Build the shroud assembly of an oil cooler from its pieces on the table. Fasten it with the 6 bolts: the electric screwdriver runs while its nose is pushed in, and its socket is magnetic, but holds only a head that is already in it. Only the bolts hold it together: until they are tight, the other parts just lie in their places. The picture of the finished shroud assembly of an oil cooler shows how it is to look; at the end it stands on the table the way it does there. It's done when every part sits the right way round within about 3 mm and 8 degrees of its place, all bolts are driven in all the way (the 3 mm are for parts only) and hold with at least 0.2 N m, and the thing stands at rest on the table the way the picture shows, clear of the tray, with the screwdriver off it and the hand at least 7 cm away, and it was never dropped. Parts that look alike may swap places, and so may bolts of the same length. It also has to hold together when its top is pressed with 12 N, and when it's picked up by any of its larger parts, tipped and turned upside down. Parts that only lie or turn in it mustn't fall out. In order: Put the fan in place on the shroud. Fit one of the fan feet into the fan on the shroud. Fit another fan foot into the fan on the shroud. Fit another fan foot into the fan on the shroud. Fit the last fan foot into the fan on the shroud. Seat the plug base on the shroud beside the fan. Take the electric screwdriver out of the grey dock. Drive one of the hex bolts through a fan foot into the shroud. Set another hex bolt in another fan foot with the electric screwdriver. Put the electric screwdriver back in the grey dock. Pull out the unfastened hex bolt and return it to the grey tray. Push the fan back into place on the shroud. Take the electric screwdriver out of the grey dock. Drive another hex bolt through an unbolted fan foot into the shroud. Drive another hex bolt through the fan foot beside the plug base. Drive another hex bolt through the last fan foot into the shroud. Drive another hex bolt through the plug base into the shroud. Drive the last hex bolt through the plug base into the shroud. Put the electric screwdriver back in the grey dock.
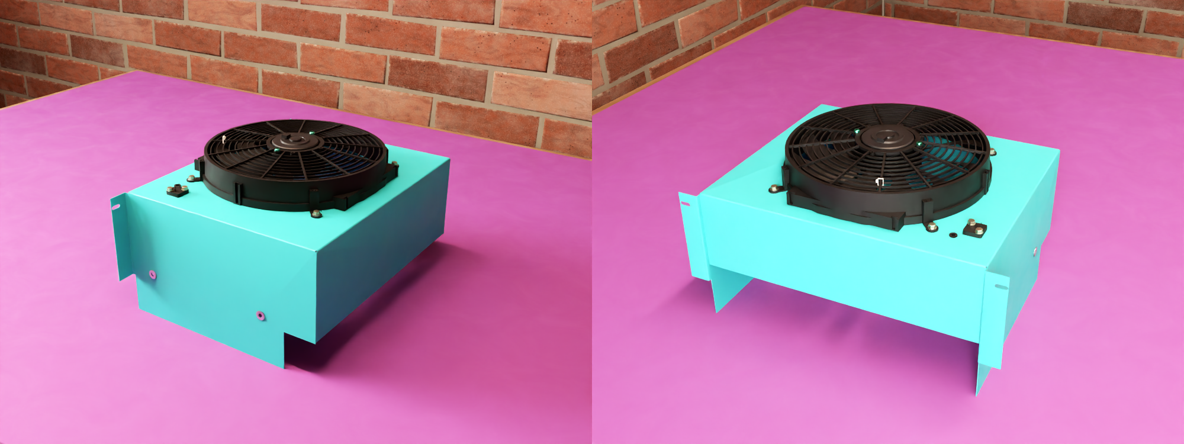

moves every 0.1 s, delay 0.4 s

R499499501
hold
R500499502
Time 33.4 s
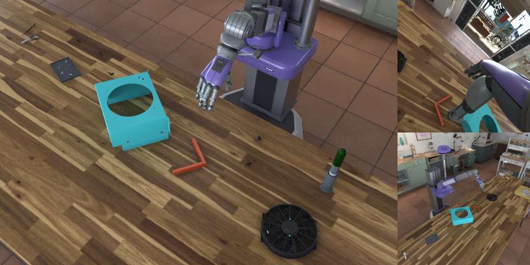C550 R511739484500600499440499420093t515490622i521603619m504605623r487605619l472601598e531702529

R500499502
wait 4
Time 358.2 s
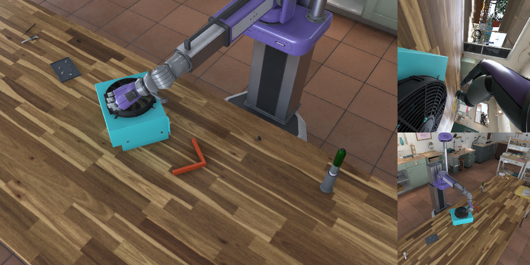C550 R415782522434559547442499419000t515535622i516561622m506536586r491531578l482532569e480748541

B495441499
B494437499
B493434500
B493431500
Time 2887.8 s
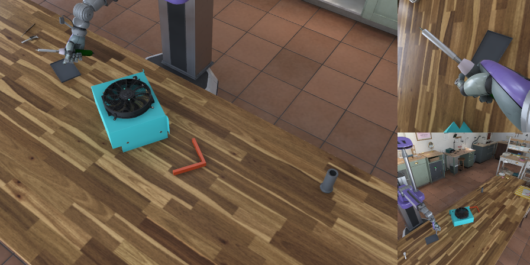C550 R361802595505543410438572531000t535564602i519532574m505529574r491526568l480528564e392757653

R510490490501489515500
R510490490501489515500
R510490491501489516500
R511490491501489516500
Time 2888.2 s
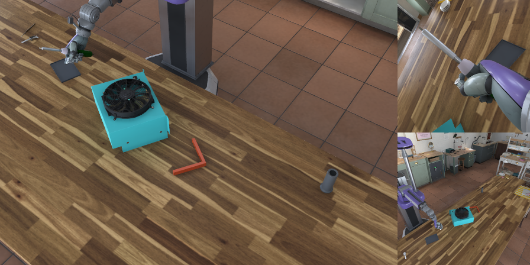C550 R365798591509546412419555521000t535564602i519532574m505529574r491526568l480528564e398757652

R511490491501489516500
R511490490501489516500
R511490490500489516500
R511490491499489516500
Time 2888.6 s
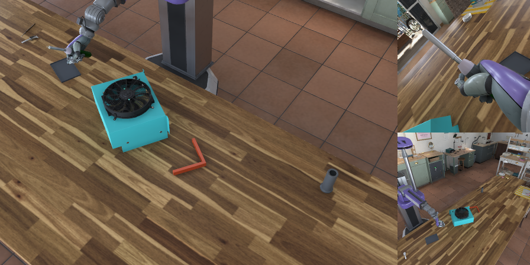C550 R369795586512550414406534507000t535564602i519532574m505529574r491526568l480528564e402757650

R512490491499488515500
R513490491499488515500
R512491491499489515500
R513491492498489516500
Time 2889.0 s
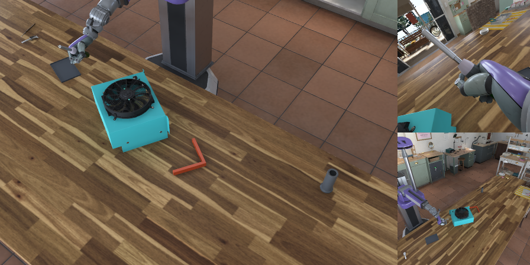C550 R374791581513554417401512492000t535564602i519532574m505529574r491526568l480528564e406758649

R513490492498488516500
R514489493497488515500
R514489493497489516500
R515490493497490516500
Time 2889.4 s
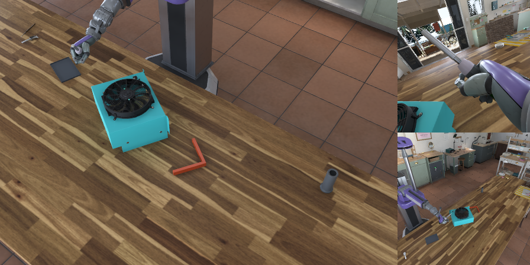C550 R379788577514556419404489475000t535564602i519532574m505529574r491526568l480528564e408760649

R515491493496490516500
R516491494496490516500
R516491494496491517500
R517490494496492517500l502501493
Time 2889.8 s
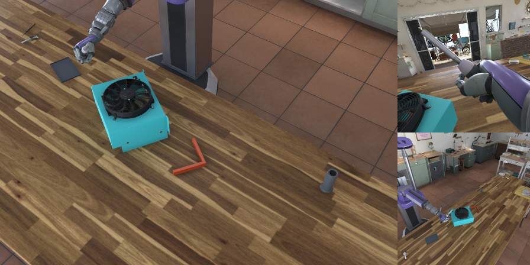C550 R385784573514557419414466461000t535564602i519532574m505529574r491526568l480528564e410761649

R517490495496492517500
R516489496496492517500
R515490496496492517500
R515490495496493517500
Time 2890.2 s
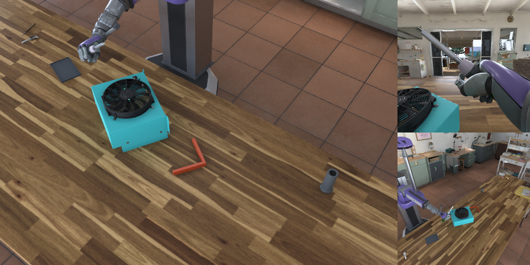C550 R391780570511556418431445453000t535564602i519532574m505529574r491526568l480528564e412763648

R515490496496493518500
R515490497496493518500
R515491497496493517500
R515492497497493517500
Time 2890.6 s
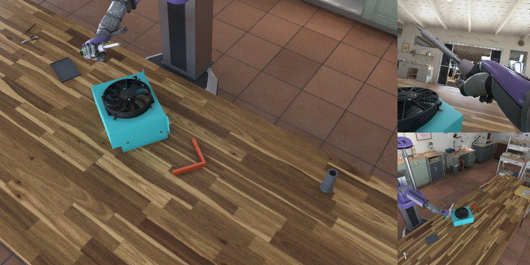C550 R398776567507554416453427450000t535564602i519532574m505529574r491526568l480528564e413764647

R515492497497492518500
R515492497497492518500
R514492498497493517500
R514492498498493517500
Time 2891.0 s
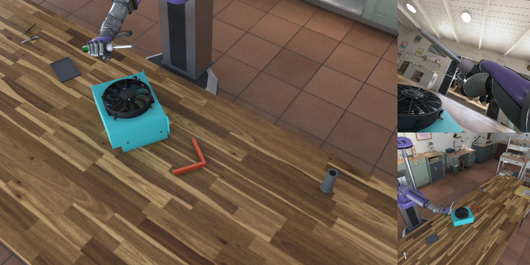C550 R404773565501550413479416451000t535564602i519532574m505529574r491526568l480528564e415764645

R514492498498493518500
R514492499497493518500
R513492499497493517500
R512493499497493517500
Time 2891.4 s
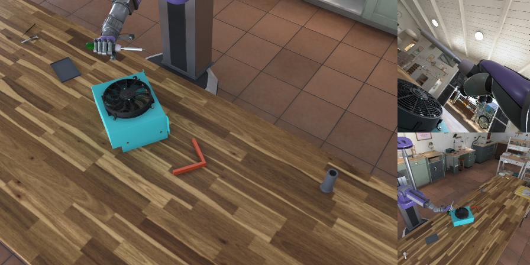C550 R410770564497546411507412454000t535564602i519532574m505529574r491526568l480528564e415764644

R512493499497493518500
R512493499497493518500
R512493499497493517500
R512493499497493517500
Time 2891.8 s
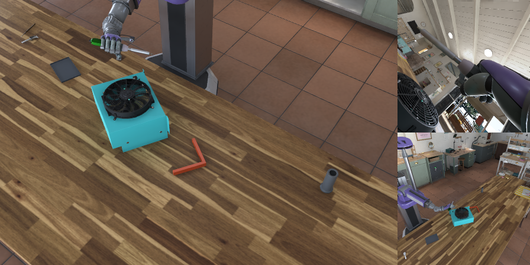C550 R416767562494541409534415459000t535564602i519532574m505529574r491526568l480528564e415762642

R511493499496493518500
R511494499496493518500
R510494499497493518500
R510494500497493517500
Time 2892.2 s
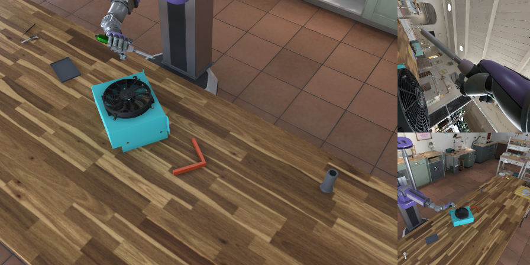C550 R421765561492535407559426467000t535564602i519532574m505529574r491526568l480528564e414759639

R509495500497493517500
R508496500497493518500
R507496500497493518500
R507496500496493517500
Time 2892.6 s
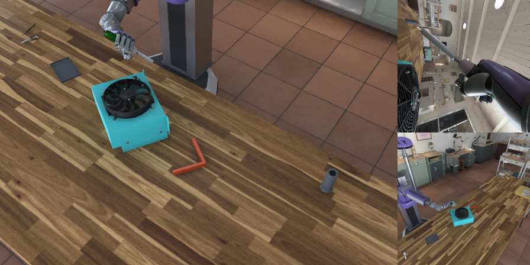C550 R426762560493528404579443478000t535564602i519532574m505529574r491526568l480528564e414756637

R507497500496493517500
R506497501497493518500
R504497501497493518500
R503498501497493517500l502500493
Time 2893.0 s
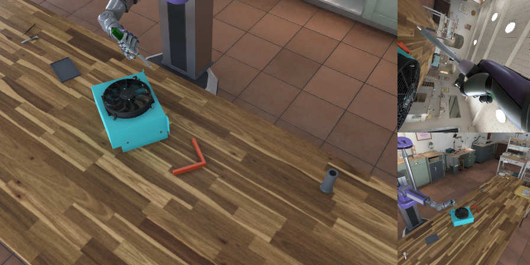C550 R430761559496521402593465488000t535564602i519532574m505529574r491526568l480528564e413753634

R502499500497493517500
R502498500497493516500
R501498501498495513500
R500499501499497509500
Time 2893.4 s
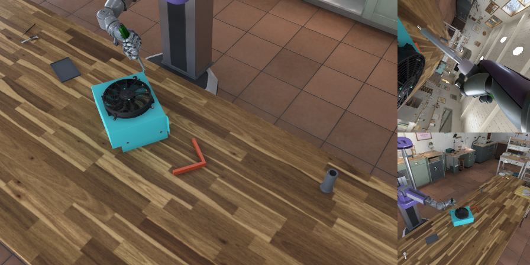C550 R432760559501515401599490499000t535564602i519532574m505529574r492526568l481528564e412749632

hold
hold
hold
hold
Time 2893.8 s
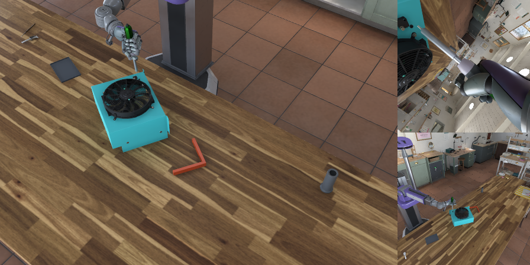C550 R433760559506511401599511507000t535564602i519532574m505529574r492526568l481528564e411746630

hold
Rl502501493
hold
hold
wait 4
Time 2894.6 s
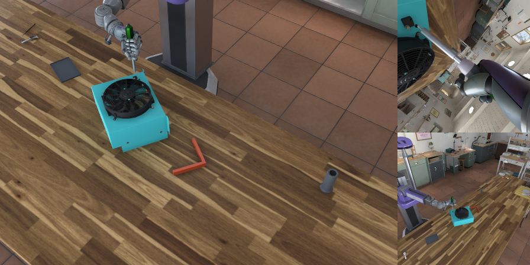C550 R434760559507511401599513508000t535564602i519532574m505529574r492526568l481528564e411746630

hold
hold
hold
hold
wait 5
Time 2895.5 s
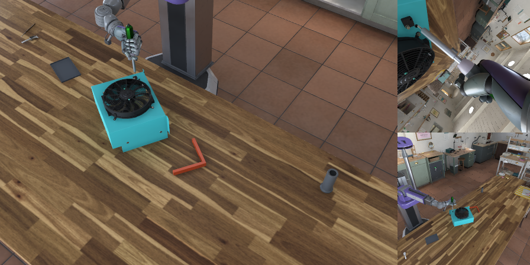C550 R434760559507511401599513508000t535564602i519532574m505529574r492526568l481528564e411746630

hold
hold
hold
hold
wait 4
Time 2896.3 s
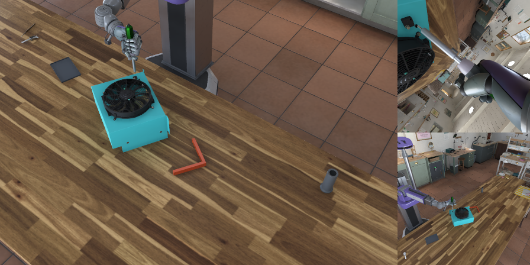C550 R434760559507511401599513508000t535564602i519532574m505529574r492526568l481528564e411746630

hold
Rl502502493
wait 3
Rl502501492
hold
hold
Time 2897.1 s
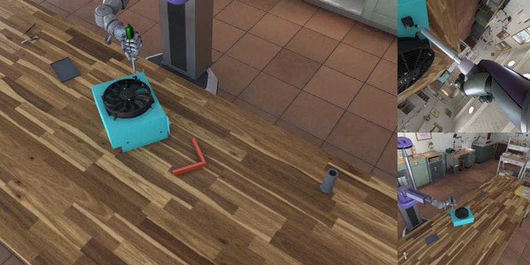C550 R434760559507511401599513508000t535564602i519532574m505529574r492526569l481529564e411746630

hold
hold
hold
Rl502500492
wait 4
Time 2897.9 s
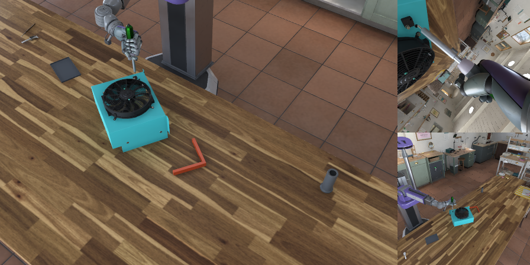C550 R434760559507511401599513508000t535564602i519532574m505529574r492526569l481529564e411746630

hold
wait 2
Rl502501493
hold
hold
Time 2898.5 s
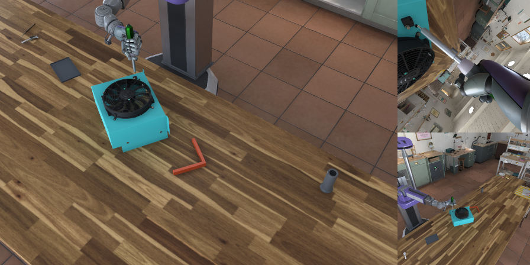C550 R434760559507511401599513508000t535564602i519532574m505529574r492526568l481528564e411746630

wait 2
R499502502500500500500
R499507503499500499500
R499508503
R499506502
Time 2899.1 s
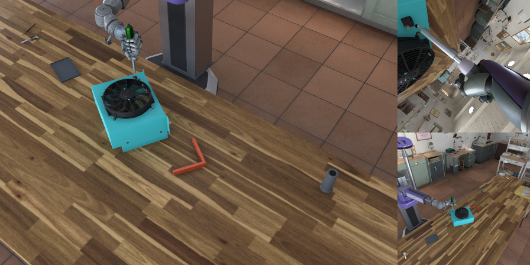C550 R434760559507511401599513508000t535564602i519532574m505529574r492526568l481529564e411746630

hold
hold
hold
hold
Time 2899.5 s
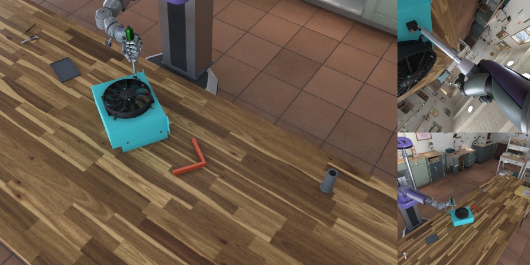C550 R433764559507510401599512508000t535564602i519532574m505529574r492526568l481529564e411749630

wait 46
Rl502500494
hold
hold
hold
Rl502501493
hold
hold
hold
hold
hold
hold
hold
hold
hold
hold
hold
hold
hold
hold
hold
R500499501
R500500501
R500501501
R500501501
hold
hold
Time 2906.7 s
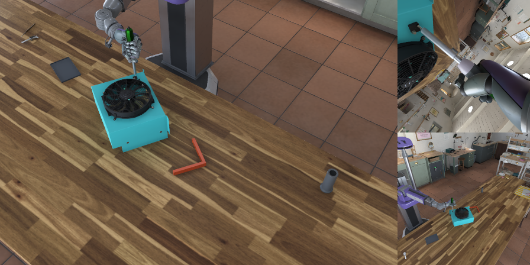C550 R433764559507510401599512508000t535564602i519532574m505529574r492526569l481528564e411750630

hold
hold
hold
hold
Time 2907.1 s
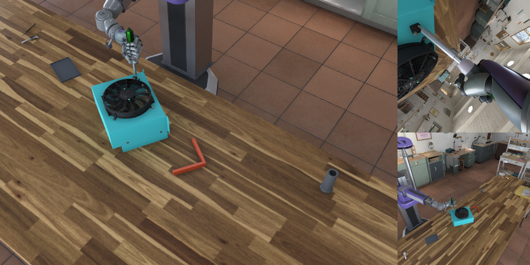C550 R433765559507510401599512508000t535564602i519532574m505529574r492526569l481528564e411750630

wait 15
Rl502502493
hold
hold
Rl502501493
hold
hold
R500500502
hold
R500501502
hold
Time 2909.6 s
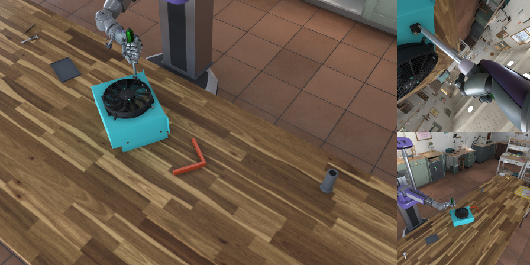C550 R433765559507510401599512508000t535564602i519532574m505529574r492526569l481529564e411750630

R500500501l502500492
hold
hold
hold
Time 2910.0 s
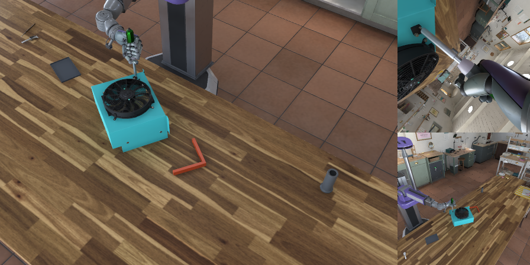C550 R433766559507510401599513508000t535564602i519532574m505529574r492526569l481529564e411751630

hold
hold
hold
hold
hold
Rl502501493
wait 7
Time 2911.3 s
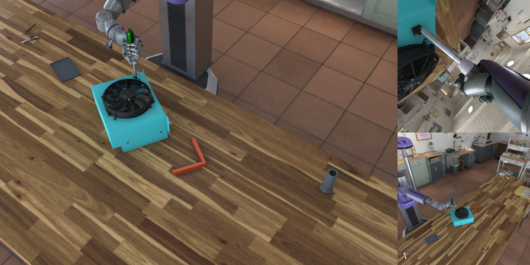C550 R434766559507510401599513508000t535564602i519532574m505529574r492526568l481528564e411751630

hold
Rl502500493
hold
hold
hold
hold
Rl502501493
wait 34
Rl502502493
hold
hold
hold
Rl502501493
hold
hold
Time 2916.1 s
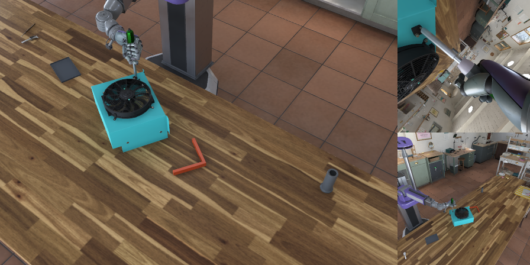C550 R434766559507510401599513508000t535564602i519532574m505529574r492526569l481529564e411751630

hold
hold
R500501502l502500493
R500502502
R499502501
R499503500
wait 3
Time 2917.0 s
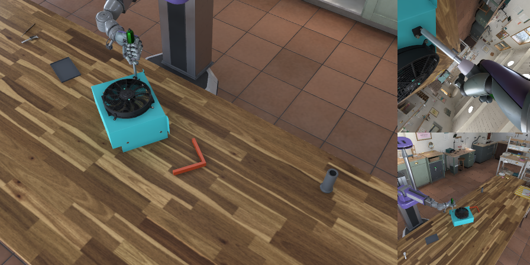C550 R434766559507510401599512508000t535564602i519532574m505529574r492526569l481529564e411751630

R500501501
hold
R499502501
hold
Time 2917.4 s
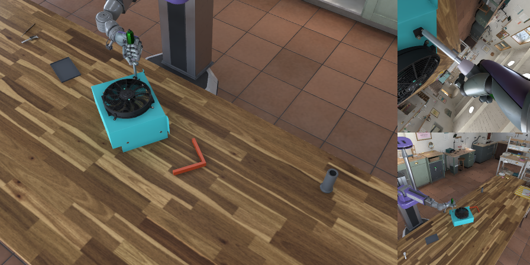C550 R434767559507511401599512508000t535564602i519532574m505529574r492526569l480528564e411751630

hold
hold
hold
hold
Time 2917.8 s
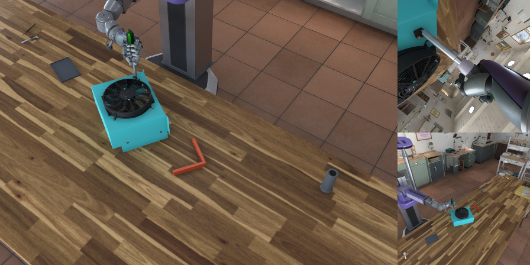C550 R434767559507511401599512508000t535564602i519532574m505529574r492526569l480528564e411752630

hold
hold
hold
hold
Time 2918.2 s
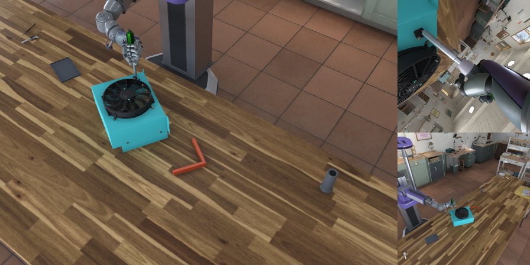C550 R434767559507511401599512508000t535564602i519532574m505529574r491526569l480528564e411752630

hold
hold
hold
hold
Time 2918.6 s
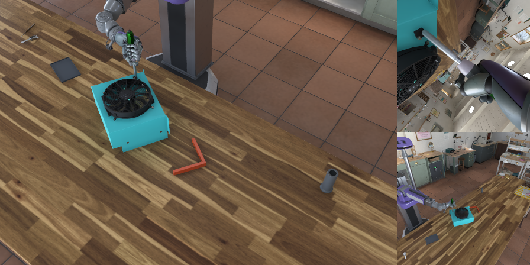C550 R433767559507511401599512508000t535564602i519532574m505529574r491526569l480528564e411752630

hold
hold
hold
hold
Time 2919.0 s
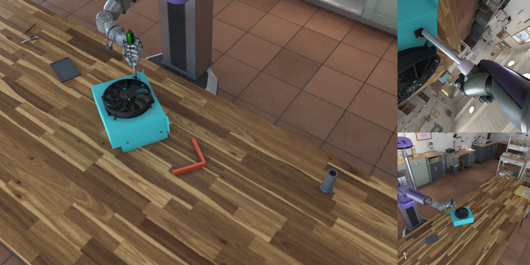C550 R434767559507511401599512508000t535564602i519532574m505529574r491526569l480528564e411752630

hold
hold
hold
hold
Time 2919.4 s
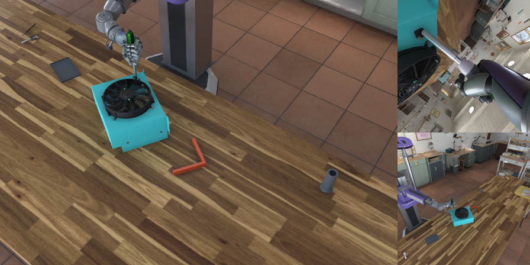C550 R433767559507511401599512508000t535564602i519532574m505529574r491526569l480528564e411752630

hold
hold
hold
hold
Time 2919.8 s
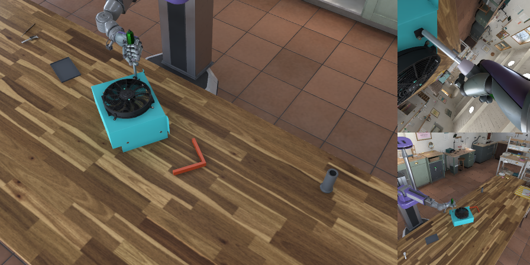C550 R433767559507511401599512508000t535564602i519532574m505529574r491526569l480528564e411752630

hold
hold
hold
hold
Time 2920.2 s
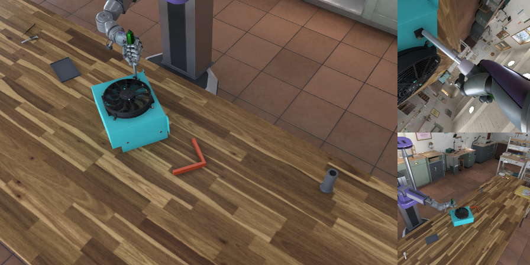C550 R433767559507511401599512508000t535564602i519532574m505529574r491526569l480528564e411752630

hold
hold
hold
hold
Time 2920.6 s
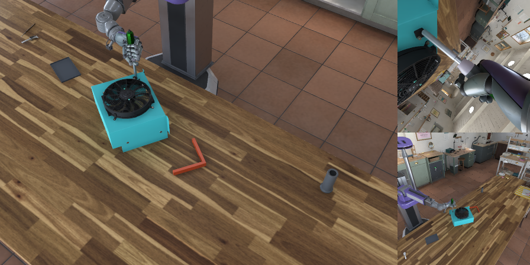C550 R433767559507511401599512508000t535564602i519532574m505529574r491526569l480528564e411752630

hold
hold
hold
hold
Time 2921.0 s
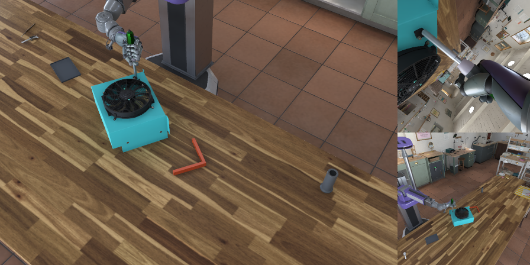C550 R433767559507511401599512508000t535564602i519532574m505529574r491526569l480528564e411752630

Rl502500494
hold
hold
hold
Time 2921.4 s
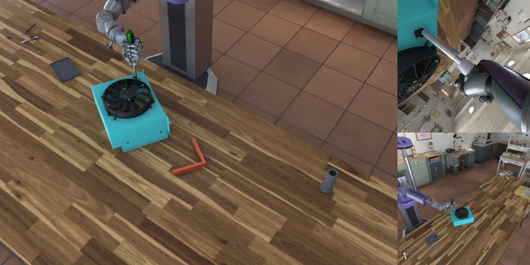C550 R433767559507511401599512508000t535564602i519532574m505529574r491526569l480528564e411752630

Rl503500494
hold
hold
hold
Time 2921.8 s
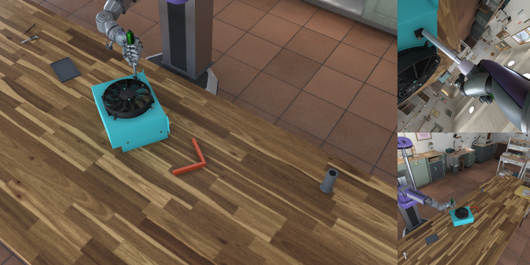C550 R433767559507511401599512508000t535564602i519532574m505529574r491526568l480528564e411752630

hold
hold
hold
R501501501
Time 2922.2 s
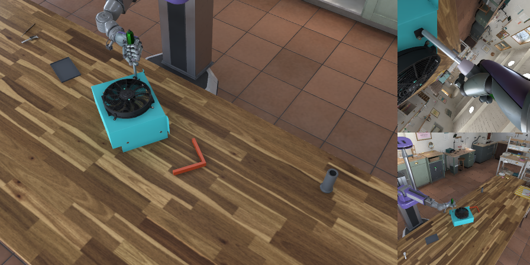C550 R433767559507511401599512508000t535564602i519532574m505529574r491526568l480528564e411752630

R503501501
R503501501l502501494
R503500500
hold
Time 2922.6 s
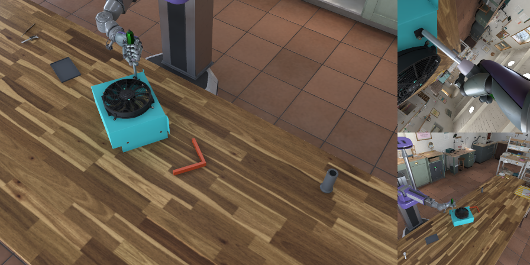C550 R434767559507511401599512508000t535564602i519532574m505529574r491526568l480528564e411752630

R501501501499500499500t499502499
Rt499503499
hold
Rt498503499
